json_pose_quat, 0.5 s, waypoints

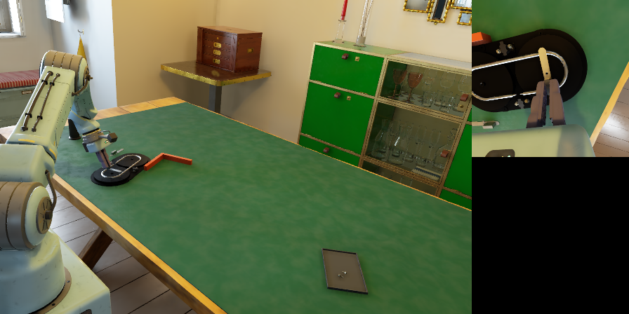R 478 437 48, 17 -38 -91, -90 -44 1, 6. Base. Camera -91 -642 640, 69 59 -42, 68 -73 8
{"arm": {"position": [0.478, 0.437, 0.048], "rotation": [0.118, 0.830, -0.516, 0.176], "gripper": 0.006}, "base": [0.000, 0.000, 0.000]}

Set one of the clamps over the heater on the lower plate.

{"arm": {"position": [0.478, 0.436, 0.040], "rotation": [0.116, 0.831, -0.515, 0.177], "gripper": 0.004}}
